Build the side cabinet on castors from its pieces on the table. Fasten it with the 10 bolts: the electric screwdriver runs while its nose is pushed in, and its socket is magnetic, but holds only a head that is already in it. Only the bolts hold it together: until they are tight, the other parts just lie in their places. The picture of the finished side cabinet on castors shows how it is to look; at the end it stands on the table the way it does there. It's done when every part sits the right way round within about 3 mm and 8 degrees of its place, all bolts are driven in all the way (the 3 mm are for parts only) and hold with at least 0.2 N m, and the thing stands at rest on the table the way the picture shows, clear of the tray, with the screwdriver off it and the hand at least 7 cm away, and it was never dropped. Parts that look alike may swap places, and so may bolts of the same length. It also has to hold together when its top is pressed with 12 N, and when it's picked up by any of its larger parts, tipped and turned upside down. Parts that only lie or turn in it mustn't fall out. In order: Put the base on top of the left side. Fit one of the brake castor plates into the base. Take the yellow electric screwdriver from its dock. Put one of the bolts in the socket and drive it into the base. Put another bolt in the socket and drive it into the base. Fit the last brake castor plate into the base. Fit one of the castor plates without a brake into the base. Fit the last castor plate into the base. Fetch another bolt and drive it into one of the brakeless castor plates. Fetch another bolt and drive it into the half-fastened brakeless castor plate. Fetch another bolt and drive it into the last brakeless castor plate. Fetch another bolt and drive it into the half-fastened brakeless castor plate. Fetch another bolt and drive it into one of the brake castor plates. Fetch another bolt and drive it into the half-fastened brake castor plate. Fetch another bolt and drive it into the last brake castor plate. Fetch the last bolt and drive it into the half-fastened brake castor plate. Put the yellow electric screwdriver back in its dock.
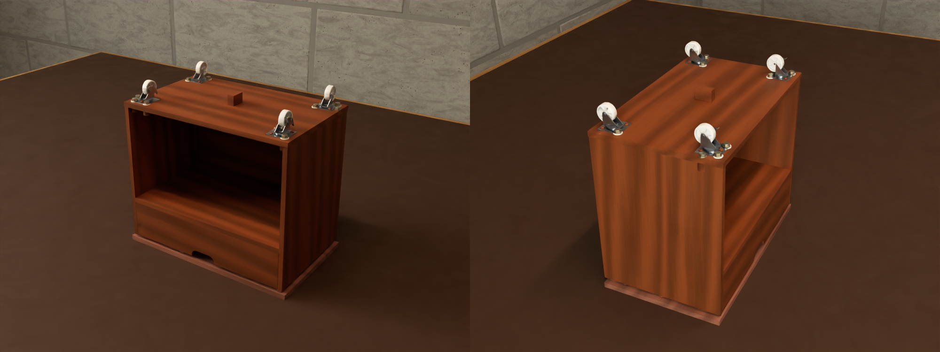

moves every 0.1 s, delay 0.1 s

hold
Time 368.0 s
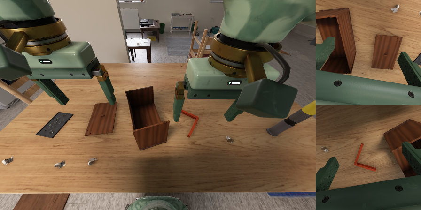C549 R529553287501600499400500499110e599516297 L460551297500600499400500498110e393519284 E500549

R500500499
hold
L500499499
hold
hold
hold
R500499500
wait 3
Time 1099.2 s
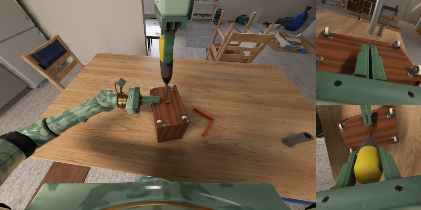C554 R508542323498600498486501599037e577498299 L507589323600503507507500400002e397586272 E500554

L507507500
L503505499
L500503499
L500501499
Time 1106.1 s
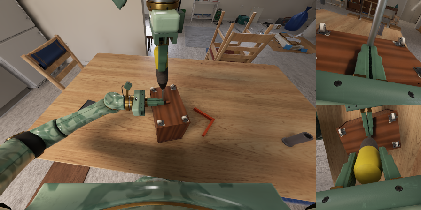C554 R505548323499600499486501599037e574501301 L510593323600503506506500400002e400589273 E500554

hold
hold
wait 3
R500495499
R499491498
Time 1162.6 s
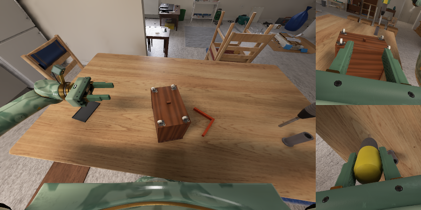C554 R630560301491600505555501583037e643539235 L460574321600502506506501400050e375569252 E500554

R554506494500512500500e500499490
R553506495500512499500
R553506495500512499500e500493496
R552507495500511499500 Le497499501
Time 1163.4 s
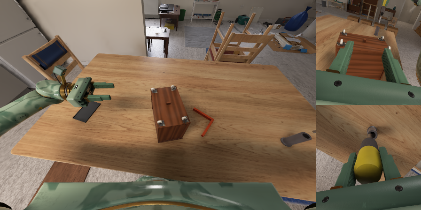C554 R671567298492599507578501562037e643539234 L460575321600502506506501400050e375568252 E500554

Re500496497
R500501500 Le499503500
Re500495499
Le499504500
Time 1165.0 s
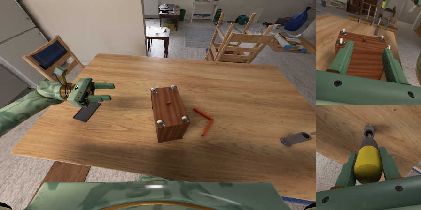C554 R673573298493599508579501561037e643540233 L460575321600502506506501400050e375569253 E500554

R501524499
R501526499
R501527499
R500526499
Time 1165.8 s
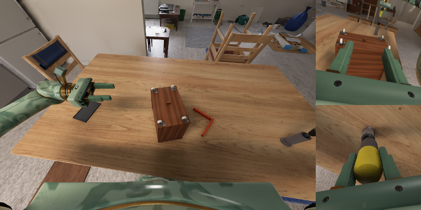C554 R673594298493599508579501561037e643543230 L460575321600502506506501400050e375569253 E500554

R499503500
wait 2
R500498499
hold
R500499499
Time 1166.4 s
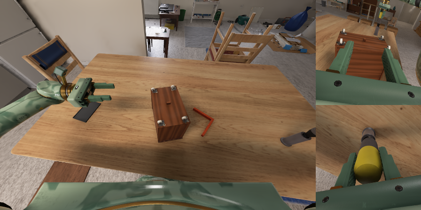C554 R673596298493599508579501561037e643543230 L460575321600502506506501400050e375569253 E500554

R499501499
R499503499
R499504500
R500504499e500505500
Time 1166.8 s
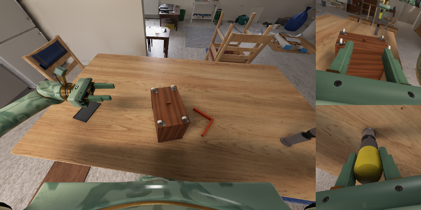C554 R673598298493599508579501561037e643543230 L460575321600502506506501400050e375569253 E500554

R500505499
R500505499
R501496500
R501495499
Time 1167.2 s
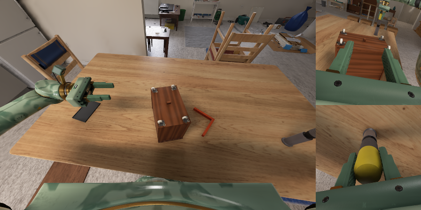C554 R673598298493599508579501561037e643543229 L460574321600502506506501400050e375568252 E500554

hold
hold
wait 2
R500499500500500500527
R501499499500500499500
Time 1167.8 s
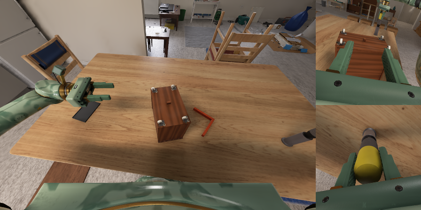C554 R673598298493599508579501561037e643543229 L460574321600502506506501400050e374568252 E500554

hold
R500500499 L500500500
hold
R500497500
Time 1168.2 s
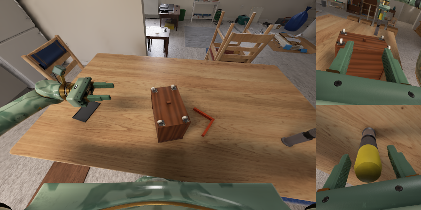C554 R673597298494599508579500561064e643543229 L460574321600502506506501400050e375568252 E500554

R500493500
R499486499
R499480498
R499473499
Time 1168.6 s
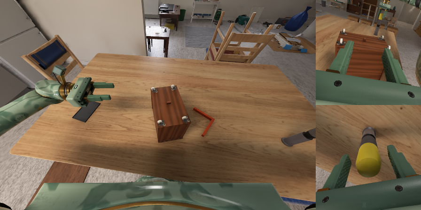C554 R673593298494599508579500561064e643543229 L460574321600502506506501400050e375569252 E500554

R500469501
R500469502
R500472501
R500478500
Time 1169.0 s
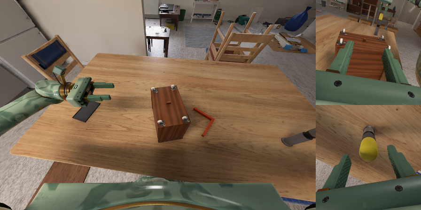C554 R673581298494599508579500561064e643541230 L460574321600502506506501400050e375569252 E500554

R500484500
R499491500
hold
hold
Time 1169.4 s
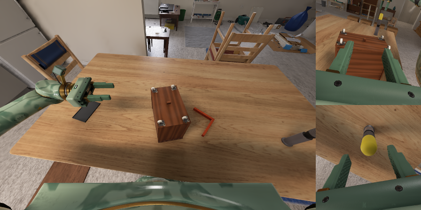C554 R673575298494599508579500561064e643539231 L460574321600502506506501400050e375569252 E500554

hold
hold
hold
hold
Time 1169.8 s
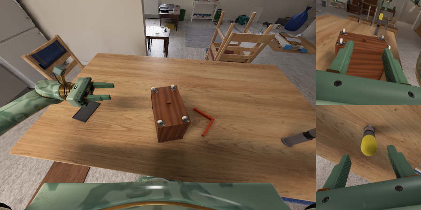C554 R673576298494599508579500561064e643539232 L460574321600502506506501400050e375569252 E500554

hold
hold
hold
hold
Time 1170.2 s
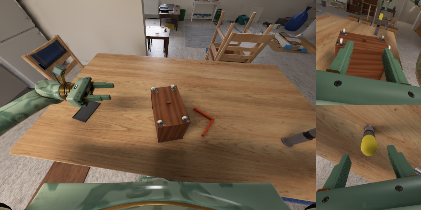C554 R673576298494599508579500561064e643539232 L460574321600502506506501400050e375569252 E500554

done
